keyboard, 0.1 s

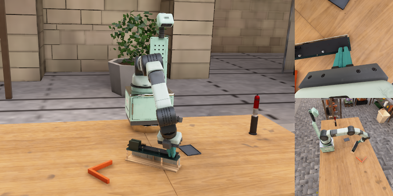R 126 605 1312, 18 90 41, 91 1 -41, 5. Camera 693, 1 26 97, 100 -3 0

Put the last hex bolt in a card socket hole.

> a1 r1 w2 x4
